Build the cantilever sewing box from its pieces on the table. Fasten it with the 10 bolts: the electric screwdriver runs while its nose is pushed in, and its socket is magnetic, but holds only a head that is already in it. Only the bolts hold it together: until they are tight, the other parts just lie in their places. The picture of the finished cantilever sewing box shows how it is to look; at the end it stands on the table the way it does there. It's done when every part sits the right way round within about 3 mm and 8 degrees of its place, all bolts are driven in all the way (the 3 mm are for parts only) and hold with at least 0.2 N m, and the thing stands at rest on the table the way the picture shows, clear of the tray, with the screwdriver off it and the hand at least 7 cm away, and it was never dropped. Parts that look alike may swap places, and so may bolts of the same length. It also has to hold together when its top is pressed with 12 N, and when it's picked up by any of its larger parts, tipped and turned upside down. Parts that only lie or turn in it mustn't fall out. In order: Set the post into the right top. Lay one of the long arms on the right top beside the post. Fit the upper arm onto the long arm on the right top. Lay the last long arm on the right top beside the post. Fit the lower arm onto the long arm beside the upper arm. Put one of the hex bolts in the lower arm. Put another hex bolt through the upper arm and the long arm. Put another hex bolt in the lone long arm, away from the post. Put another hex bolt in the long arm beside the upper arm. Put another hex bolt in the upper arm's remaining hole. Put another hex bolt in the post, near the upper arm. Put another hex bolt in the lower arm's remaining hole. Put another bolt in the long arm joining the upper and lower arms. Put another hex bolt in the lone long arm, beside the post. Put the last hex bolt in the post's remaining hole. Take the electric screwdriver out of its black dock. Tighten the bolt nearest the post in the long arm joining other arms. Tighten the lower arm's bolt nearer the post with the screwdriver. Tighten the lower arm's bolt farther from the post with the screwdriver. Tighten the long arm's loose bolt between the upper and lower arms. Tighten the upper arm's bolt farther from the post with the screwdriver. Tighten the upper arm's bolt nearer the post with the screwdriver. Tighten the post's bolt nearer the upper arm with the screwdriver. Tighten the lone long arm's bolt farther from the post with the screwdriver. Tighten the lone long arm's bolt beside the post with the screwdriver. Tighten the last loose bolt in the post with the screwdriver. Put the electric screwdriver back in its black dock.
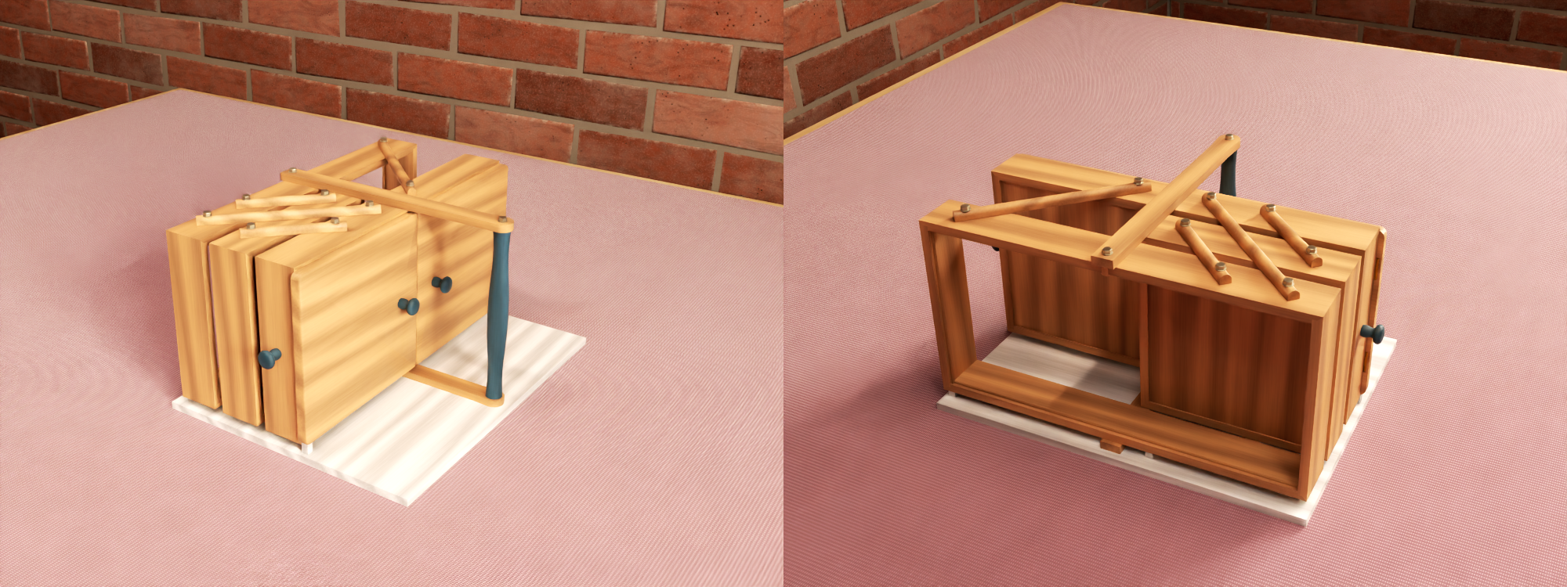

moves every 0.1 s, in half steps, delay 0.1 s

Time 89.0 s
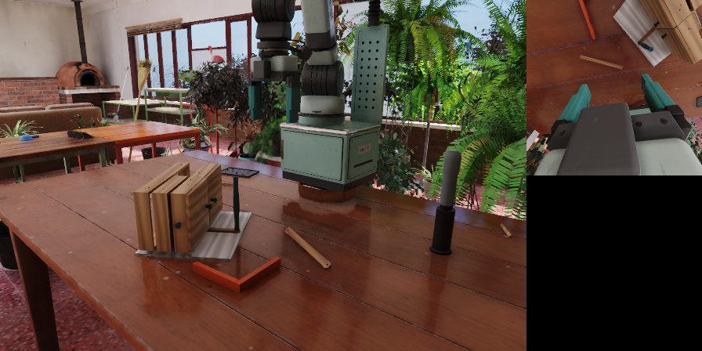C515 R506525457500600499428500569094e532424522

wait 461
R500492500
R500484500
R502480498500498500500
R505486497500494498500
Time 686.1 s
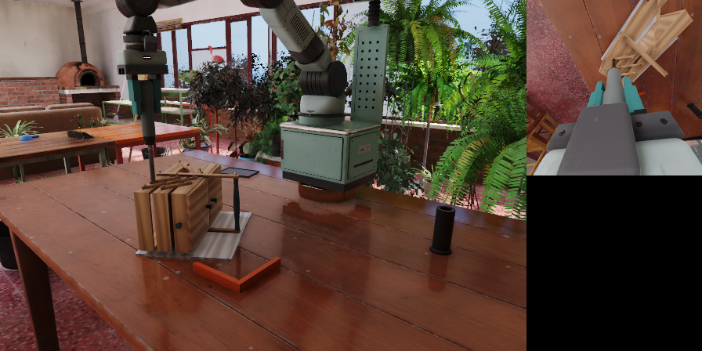C515 R435521464500600500577500564035e499447511

hold
hold
hold
hold
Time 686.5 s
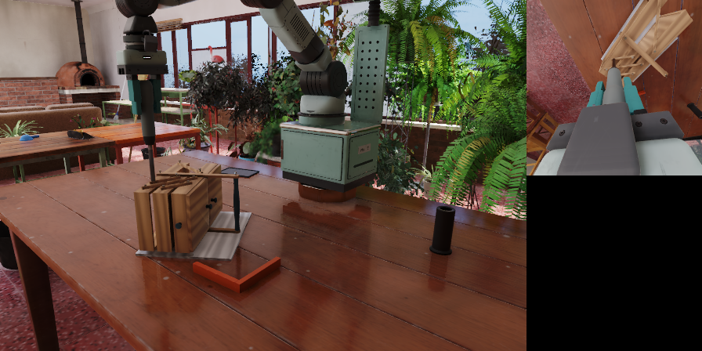C515 R435521464500600500577500564035e499447511

hold
hold
hold
hold
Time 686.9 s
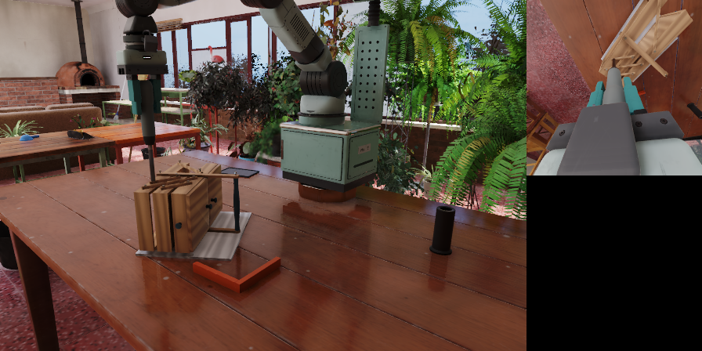C515 R435521464500600500577500564035e499447511

hold
hold
hold
hold
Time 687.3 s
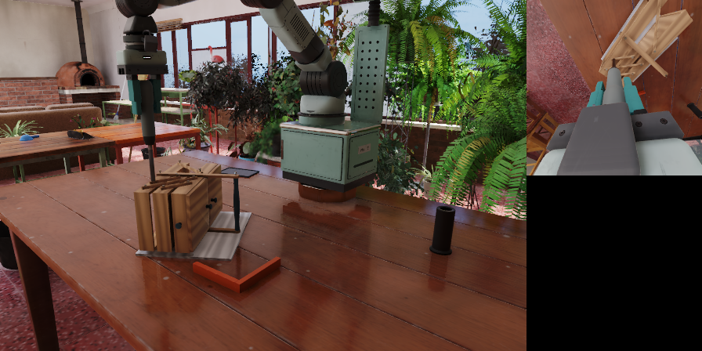C515 R435521464500600500577500564035e499447511

hold
hold
hold
hold
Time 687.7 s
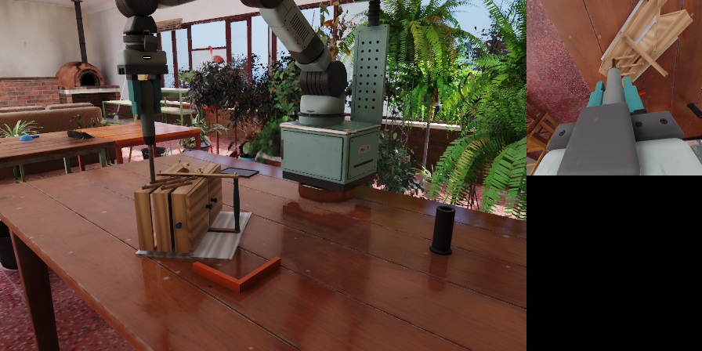C515 R435521464500600500577500564035e499447511

hold
hold
hold
hold
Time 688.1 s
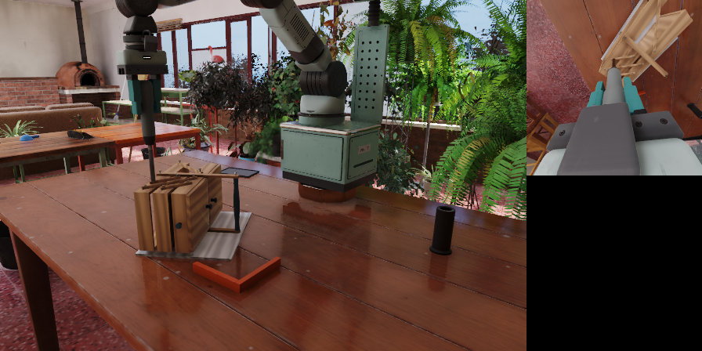C515 R435521464500600500577500564035e499447511

hold
hold
hold
hold
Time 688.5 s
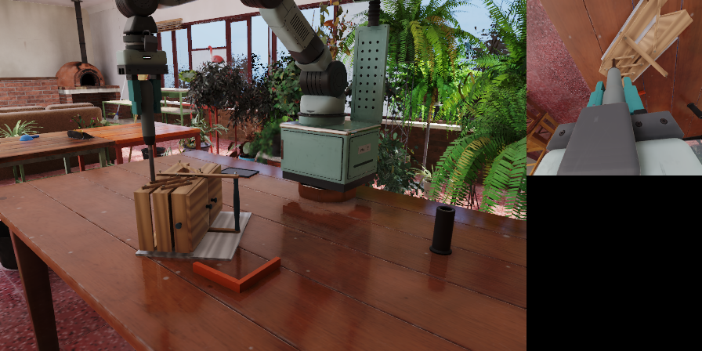C515 R435521464500600500577500564035e499447511

R500506500502498500500
R500502502502490500500
R500496502500486500500
R500492502
